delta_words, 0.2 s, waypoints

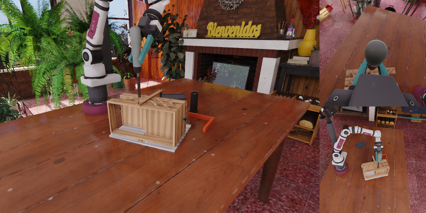R -77 77 639, -33 77 -55, -86 0 52, 29. Camera 395, 0 36 93, 100 1 0

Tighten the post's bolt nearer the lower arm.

R left 3 up 1 near 2 tipaway 0 close 29
